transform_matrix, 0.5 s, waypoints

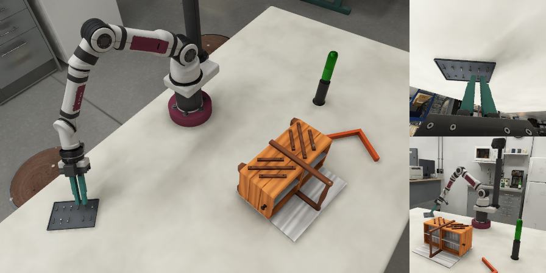R 6 -522 41, 37 -42 -83, 75 66 0, 10. Camera 645 -603 921, -44 45 -78, 77 64 -6
matrix: -0.545 0.755 0.366 0.006 0.626 0.656 -0.421 -0.522 -0.558 -0.001 -0.830 0.041; gripper: 0.010

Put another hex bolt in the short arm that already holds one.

matrix: -0.555 0.746 0.368 0.010 0.619 0.666 -0.416 -0.522 -0.556 -0.003 -0.831 0.018
